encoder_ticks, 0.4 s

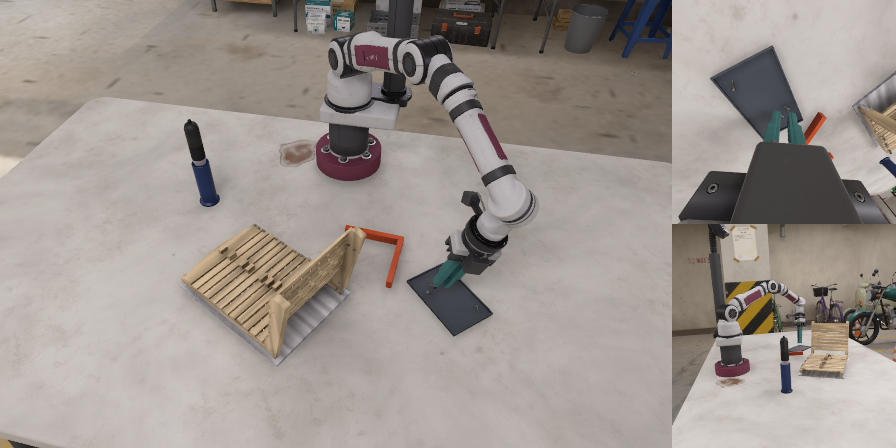R joints -38 63 57 -36 90 2, 401 264 56, -10 -28 -95, 24 -94 25, 10. Camera 993 191 765, -69 -16 -70, -22 98 -1
1616,2763,2693,1644,3067,2073,10

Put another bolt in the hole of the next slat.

1605,2766,2706,1820,2854,2330,10
